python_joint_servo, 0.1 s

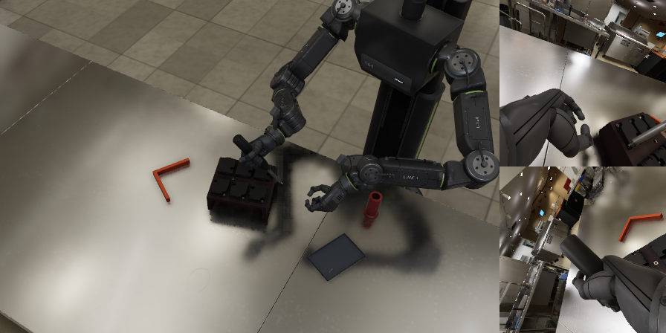R joints 48 12 -44 88 -12 -62 163, 710 -44 263, 84 55 0, 48 -74 -47, 0, tips 30 55 85, 17 30 59, 5 29 59, -7 25 56, -18 25 53. L joints 56 46 -68 102 40 -42 117, 605 93 146, 23 -82 -53, -86 -43 29, 2, tips 14 -28 91, 15 -50 92, 6 -36 62, -8 -34 56, -18 -33 50. Torso joints 687. Base. Camera 1339 598 1326, -45 -46 -76, -71 71 0
right.servo_j([0.837, 0.203, -0.768, 1.533, -0.207, -1.079, 2.843])
right.gripper.move(0.000)
right.move_thumb(0.030, 0.055, 0.085)
right.move_index(0.017, 0.030, 0.059)
right.move_middle(0.005, 0.029, 0.059)
right.move_ring(-0.007, 0.025, 0.056)
right.move_little(-0.018, 0.025, 0.053)
left.servo_j([0.976, 0.799, -1.191, 1.781, 0.691, -0.741, 2.049])
left.gripper.move(0.002)
left.move_thumb(0.014, -0.028, 0.091)
left.move_index(0.015, -0.050, 0.092)
left.move_middle(0.006, -0.036, 0.062)
left.move_ring(-0.008, -0.034, 0.056)
left.move_little(-0.018, -0.033, 0.050)
torso.move(0.687)
base.move(0.000, 0.000, 0.000)

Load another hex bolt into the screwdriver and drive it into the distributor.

right.servo_j([0.732, 0.352, -0.705, 1.656, -0.216, -0.874, 2.713])
right.move_thumb(0.028, 0.058, 0.083)
right.move_index(0.018, 0.037, 0.047)
right.move_middle(0.005, 0.038, 0.049)
right.move_ring(-0.009, 0.037, 0.044)
right.move_little(-0.018, 0.035, 0.037)
left.servo_j([1.026, 0.801, -1.199, 1.805, 0.724, -0.780, 2.058])
left.gripper.move(0.003)
left.move_index(0.015, -0.051, 0.092)
left.move_middle(0.006, -0.036, 0.063)
